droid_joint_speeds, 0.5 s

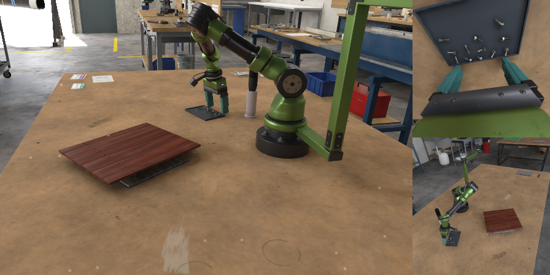R joints 16 57 -69 113 39 62 30, 114 -373 18, -17 -7 -98, 38 -93 0, 89. Camera 472 911 459, -22 -89 -40, -97 23 2

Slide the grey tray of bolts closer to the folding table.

[-0.34, 0.08, -0.05, -0.07, -0.03, 0.16, 0.30, 0.05]
